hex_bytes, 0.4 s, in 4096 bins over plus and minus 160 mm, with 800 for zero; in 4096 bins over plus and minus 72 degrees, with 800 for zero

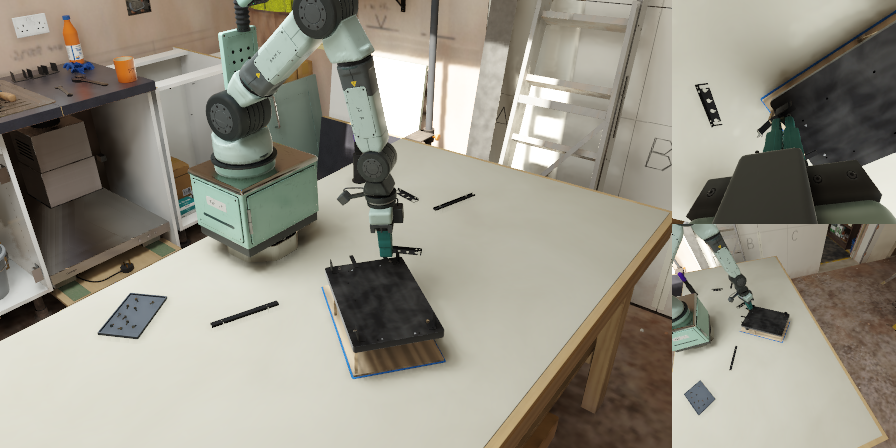R 93 735 1154, 9 100 -1, -16 0 -99, 6. Camera 838, -2 50 87, 100 3 0

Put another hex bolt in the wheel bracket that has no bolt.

7F97F9840800800800FF5
